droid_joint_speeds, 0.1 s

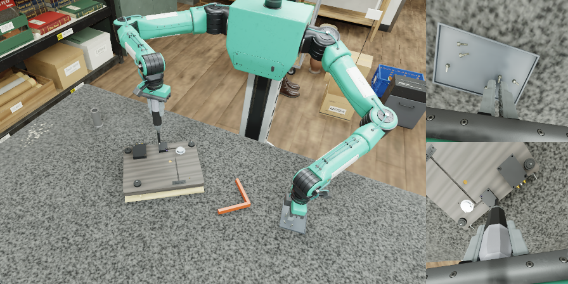R joints 83 52 -80 105 87 -96 48, 576 -270 1005, 0 0 -100, 9 -100 0, 32. L joints 64 46 -81 78 76 -76 -44, 652 342 785, 0 -3 -100, 97 25 -1, 7. Torso joints 646. Base. Camera 1359 272 1751, -67 -25 -69, -40 91 6

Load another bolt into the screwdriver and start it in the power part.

[0.00, 0.00, 0.00, 0.00, 0.00, 0.00, 0.00, 0.80, -0.01, -0.01, 0.00, -0.01, 0.00, 0.01, 0.00, 0.92, 0.000, 0.000, 0.000, 0.00]
